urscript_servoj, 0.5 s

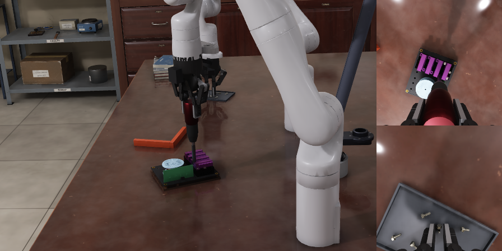R joints -40 41 10 107 -13 33 157, 366 -651 788, 0 0 -100, 99 16 0, 11. L joints 19 25 -36 99 16 59 -105, 362 26 968, 0 -4 -100, -71 70 -2, 38. Camera 175 1571 1524, 12 -92 -36, -99 -10 -7
servoj([-0.6917, 0.7211, 0.1789, 1.8634, -0.2194, 0.5764, 2.7411]) # right
rq_move(222) # right
servoj([0.3276, 0.4434, -0.6256, 1.7300, 0.2744, 1.0314, -1.8289]) # left
rq_move(143) # left

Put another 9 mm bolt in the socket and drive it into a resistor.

servoj([-0.6918, 0.7219, 0.1788, 1.8632, -0.2195, 0.5760, 2.7410]) # right
servoj([0.3411, 0.4517, -0.6219, 1.7032, 0.2735, 1.0688, -1.8315]) # left
rq_move(172) # left
